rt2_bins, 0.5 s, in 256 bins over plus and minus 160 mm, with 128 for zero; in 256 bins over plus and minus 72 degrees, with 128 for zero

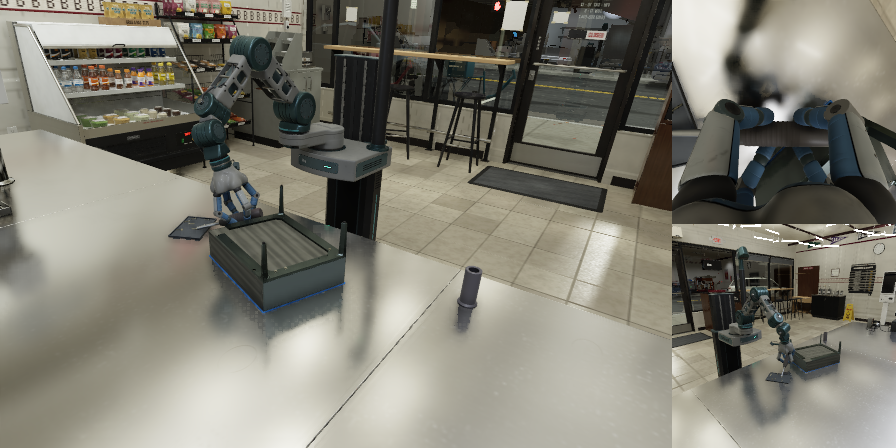R 578 73 819, -16 29 -94, 29 93 24, 41, tips 0 -31 156, 30 0 155, 0 29 155, -29 0 155. Base. Camera 1423 970 1358, -76 -50 -41, -57 82 5

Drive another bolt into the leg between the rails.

0 130 122 127 127 128 129 213 128 128 128 128 128 128 128 128 128 127 128 128 128 128 128
